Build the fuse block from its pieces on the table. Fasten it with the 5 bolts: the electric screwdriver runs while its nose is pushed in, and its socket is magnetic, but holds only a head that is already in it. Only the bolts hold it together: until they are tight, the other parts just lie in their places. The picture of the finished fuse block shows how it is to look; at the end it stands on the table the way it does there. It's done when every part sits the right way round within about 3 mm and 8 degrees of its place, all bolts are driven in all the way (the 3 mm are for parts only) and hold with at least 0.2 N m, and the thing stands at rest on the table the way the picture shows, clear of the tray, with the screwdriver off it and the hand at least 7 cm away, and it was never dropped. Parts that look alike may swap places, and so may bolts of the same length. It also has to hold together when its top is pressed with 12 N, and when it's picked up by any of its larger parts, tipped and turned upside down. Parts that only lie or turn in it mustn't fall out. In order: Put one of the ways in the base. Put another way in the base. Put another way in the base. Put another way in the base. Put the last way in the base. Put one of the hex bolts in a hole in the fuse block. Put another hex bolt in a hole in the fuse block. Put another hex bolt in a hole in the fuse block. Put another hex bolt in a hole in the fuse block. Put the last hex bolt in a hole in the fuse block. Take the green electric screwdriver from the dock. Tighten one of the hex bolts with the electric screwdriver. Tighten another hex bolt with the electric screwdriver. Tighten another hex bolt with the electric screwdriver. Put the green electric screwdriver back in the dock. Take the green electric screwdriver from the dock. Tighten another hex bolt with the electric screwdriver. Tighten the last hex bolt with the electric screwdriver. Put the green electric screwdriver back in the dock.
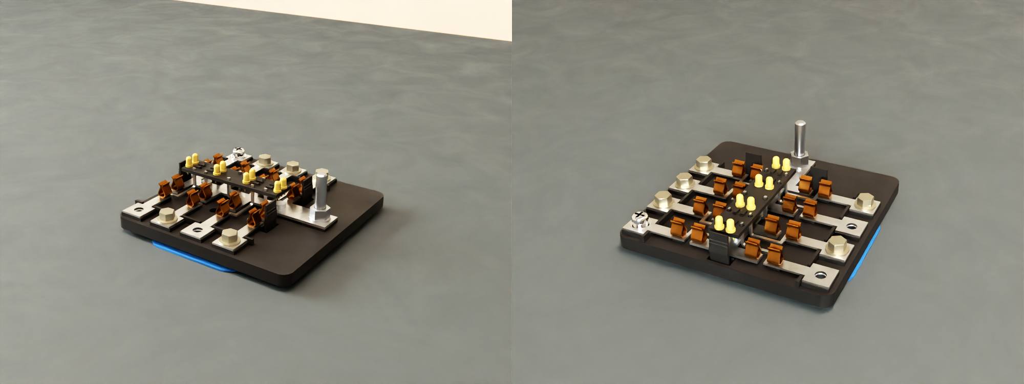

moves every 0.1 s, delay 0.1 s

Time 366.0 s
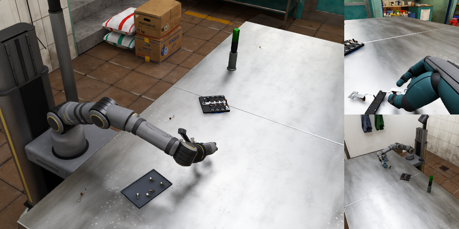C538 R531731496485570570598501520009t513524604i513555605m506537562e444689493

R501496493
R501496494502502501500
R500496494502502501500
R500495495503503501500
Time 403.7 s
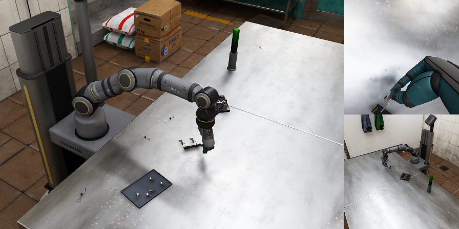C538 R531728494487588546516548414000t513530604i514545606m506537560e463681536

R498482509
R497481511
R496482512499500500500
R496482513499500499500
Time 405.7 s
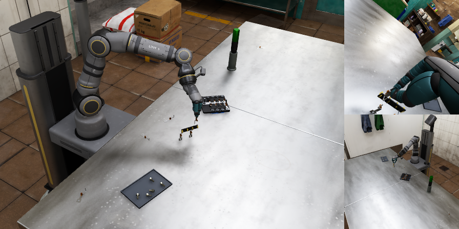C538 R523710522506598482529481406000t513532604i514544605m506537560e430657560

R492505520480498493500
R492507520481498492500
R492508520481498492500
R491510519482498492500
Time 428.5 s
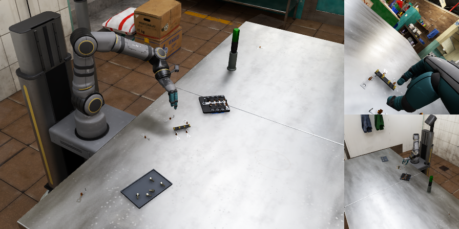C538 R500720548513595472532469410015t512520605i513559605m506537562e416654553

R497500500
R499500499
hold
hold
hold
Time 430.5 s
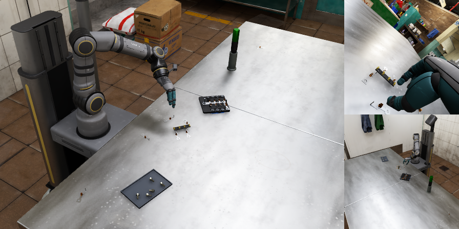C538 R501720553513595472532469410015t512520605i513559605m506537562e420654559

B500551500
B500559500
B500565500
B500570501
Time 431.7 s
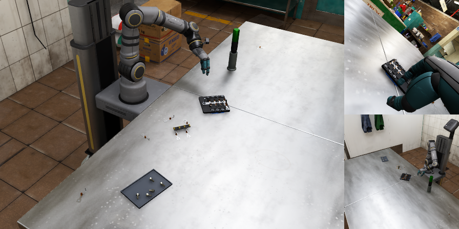C538 R541720619513595472532469410015t512520605i513559605m506537562e460654626

B500541500
B500531500
B500520500
B500509500
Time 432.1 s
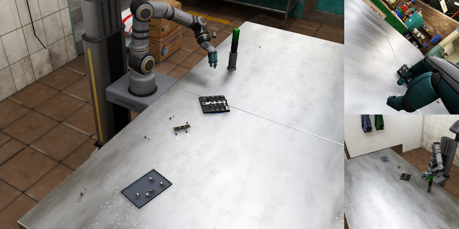C538 R550720633513595472532469410015t512520605i513559605m506537562e467654638

hold
hold
hold
hold
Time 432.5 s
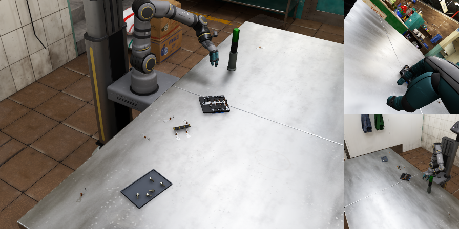C538 R550720633513595472532469410015t512520605i513559605m506537562e467654638

hold
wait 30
R500495499
R500489498500501500500t500502500i500498500
R497485491500505500500t500506500i500495500
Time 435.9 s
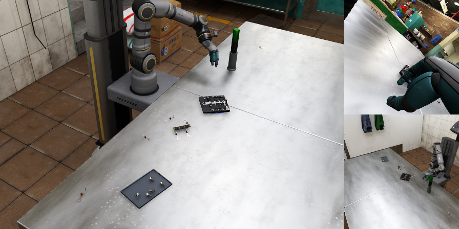C538 R550720634513595472532469410015t512520605i513559605m506537562e467654638

R494484481500511500500i500495500
R489488465500521500500t500503499i500497499
R486493452500529500500t501507498i501493498m500500499
R483498443500535500500t501511497i502489497m500500497
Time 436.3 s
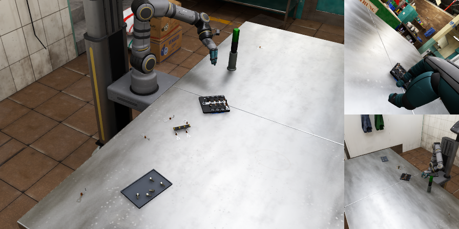C538 R547715625507595470515469406006t513526604i513553605m506537562e467654637

R480500438500537500500
R479500436500538500500m500500497
R479499436500538500500t499493502i498507502m499500502
R480500436500538500500m499500502
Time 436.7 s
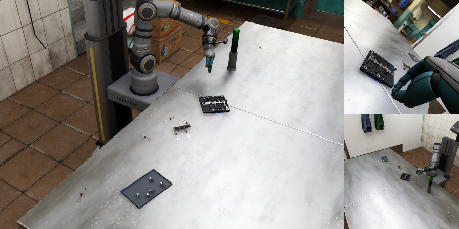C538 R541715607496595470480470407000t513534602i514545603m506537559e470654639

R481500436500538500500
R481500435500538499500m500500502
R481499435501538498500
R480499435503537496500e548518497
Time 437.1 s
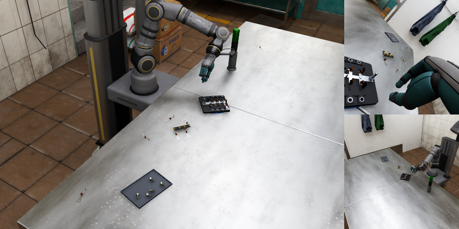C538 R534715584483596476438471427005t512527604i513552605m505537562e485658642

R479499436504537495500
R478500436505535493500
R478501435505533492500
R478504435505528491500
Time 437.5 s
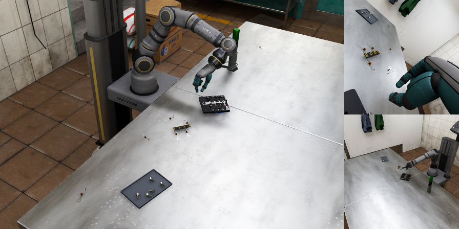C538 R528715566481597487415477453005t512527604i513552605m505537563e497663639

R477507436505522490500
R477511437505515490500
R477514438504509490500
R479516442503504490500
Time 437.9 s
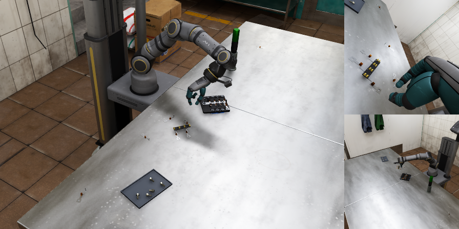C538 R520718544491600498403491476005t512526604i513552605m505537563e507674619

R481516446503501491500
R485517458502500492500
R490518469
R495518483500499496500
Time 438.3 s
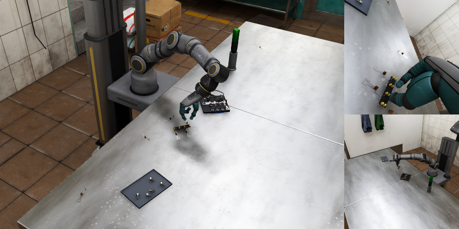C538 R515723529499600501403499478005t512526604i513552605m505537563e506680609

R498516492
R499511497
hold
hold
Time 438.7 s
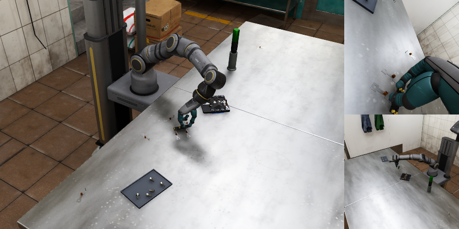C538 R515728526501600501403502477005t512526604i513552605m505537563e506682606

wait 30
R500501499
R500504499
R500506499
R500507499
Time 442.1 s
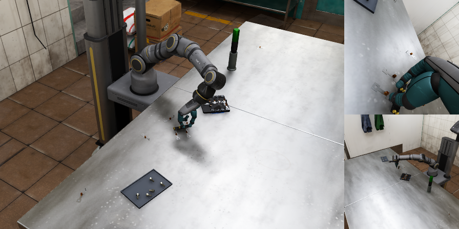C538 R515729526501600501403502477005t512526604i513552605m505537563e506682606

R501507498
R501507498
R500507498
R500506499
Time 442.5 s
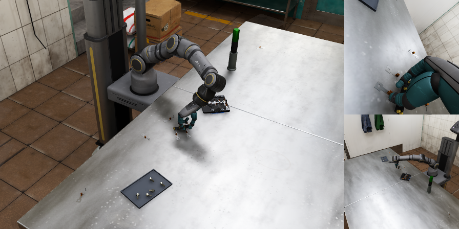C538 R515731526501600501403502477005t512526604i513552605m505537563e506683605

R499506500
R500506500
R500506500
R500505500
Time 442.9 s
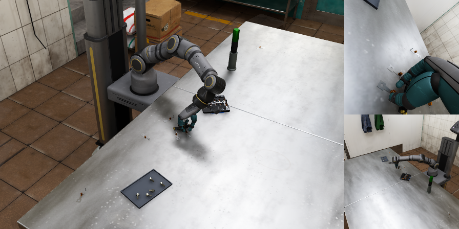C538 R515733526501600501403502477005t512526604i513552605m505537563e506683605

R500504500
R500503500
R500502500
hold
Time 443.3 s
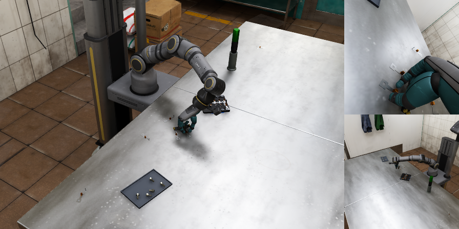C538 R515735526501600501403502477005t512526604i513552605m505537563e507683605

R500500500
hold
Rt500499500
Ri500501501
hold
hold
hold
hold
hold
hold
hold
Ri499502500
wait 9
Ri499503500
hold
hold
hold
hold
hold
hold
hold
Rt500501500
Rt500505500i500497500
Ri500496500
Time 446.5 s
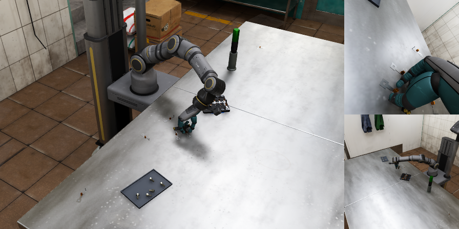C538 R515735526501600501403502477006t512526604i513553605m505537563e507683605

hold
Rt500504500i500495500
Rt500504500i501495500
Rt500504500i501494500
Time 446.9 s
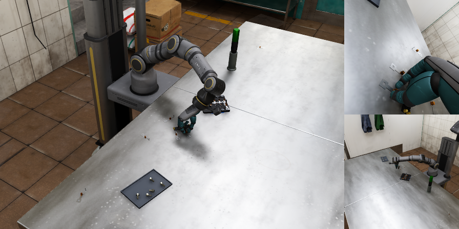C538 R515735526501600501403501477000t513532604i513550606m505537563e507683605

Rt500504500i501493499
Ri501493499
Rt501504499i501494498m500500499
Rt501505498i501493497m500500497
hold
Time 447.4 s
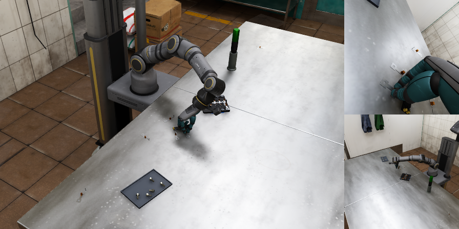C538 R515735526501600501403501477000t513534605i513548606m505537563e507683605

Rm500500497
Rm500500497
hold
Rm500500497
R500498500
R500493500
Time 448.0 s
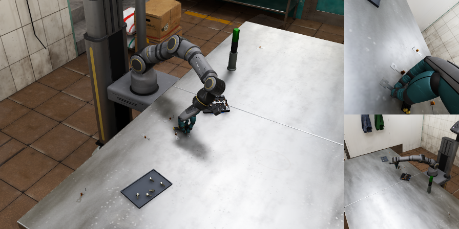C538 R515735526501600501403501477000t513534604i513547606m505537557e507683605

R500485500
R499475500
R499470500
R500469500t500505498
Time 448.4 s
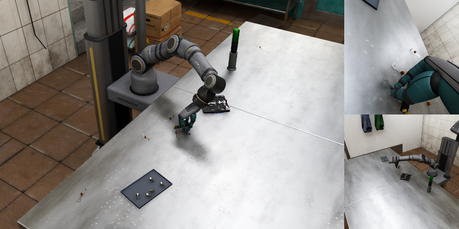C538 R515731526501600501403502477000t513534604i513547605m505537556e506683605

R500474499i501495498
R500480499
R500487499
Ri501495499
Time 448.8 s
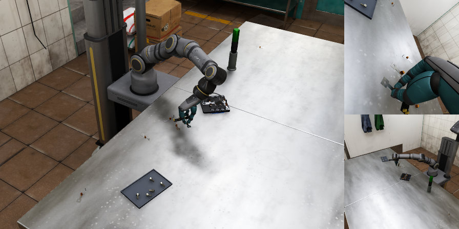C538 R515722526501600501403502477000t513534604i514547605m505537556e505682604

hold
hold
hold
hold
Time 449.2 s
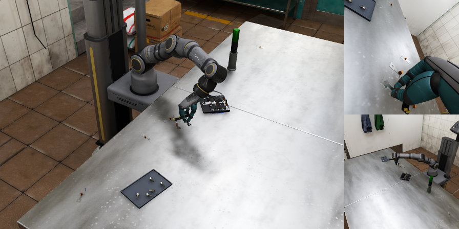C538 R515720526501600501403502477000t513534604i514547606m505537556e504682604

hold
Rt501505499
hold
hold
hold
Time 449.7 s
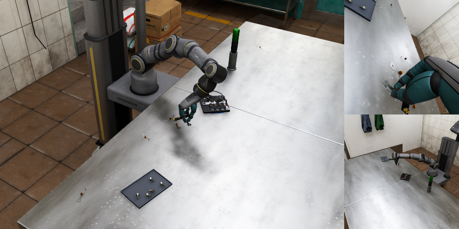C538 R515720526501600501403502477000t513534604i514547606m505537556e504682604

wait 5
B500503500
B500512500
B500525500
B500539500
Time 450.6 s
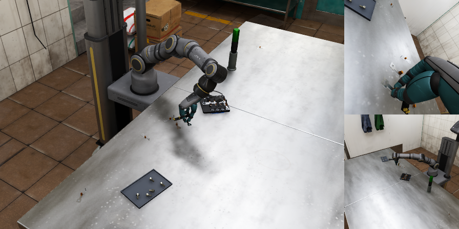C538 R515721526502600501403502477000t513534604i514547606m505537556e505682605

B500550500
B500558499
B500565499
B500569499
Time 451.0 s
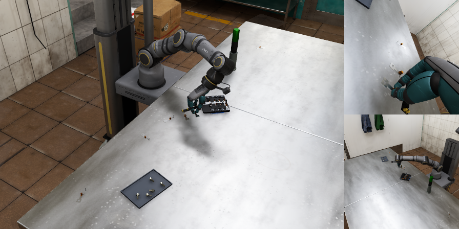C538 R525720542501600501403502477000t513534604i514547606m505537556e515682621

B500571500
B501569500
Rt502505498 B501566500
B500559499
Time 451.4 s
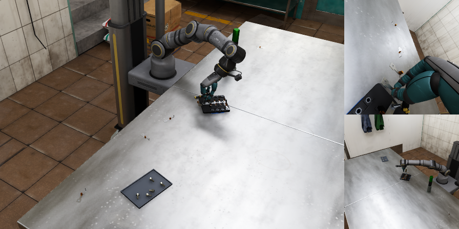C538 R539720566501600501403502477000t513534604i514547606m505537556e529682644

B500550499
B500539500
B500526500
B500513500
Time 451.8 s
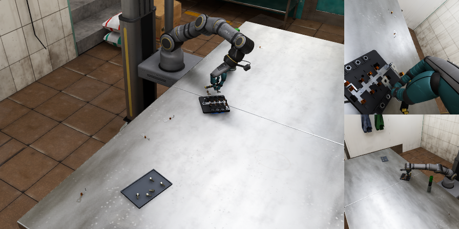C538 R550720584501600501403501477000t514534604i514547606m505537556e540682662

Rt500504498
hold
hold
hold
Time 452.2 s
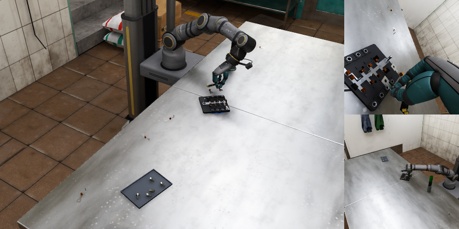C538 R551720587501600501403502477000t513534604i514547606m505537556e541682665

hold
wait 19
R500499500
R500494500
R500488499500499500500
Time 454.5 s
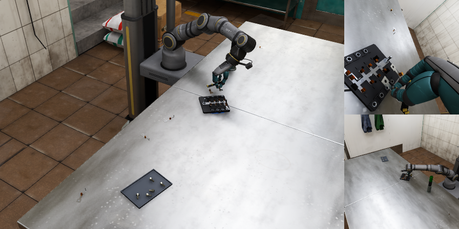C538 R551720587501600501403502477000t513534604i514547606m505537556e541682665

R499484499500495500500
R499484499501490500500
R499489499501484501500
R499494498501480501500t500504499
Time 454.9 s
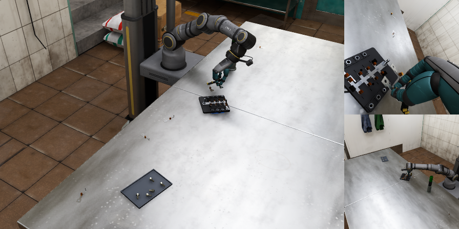C538 R551716586501600502404502471000t513534604i514547606m505537556e540680666

R499498498501477501500
R499499498501476501500
R499499498501475501500
R498500498501475501500t501505499
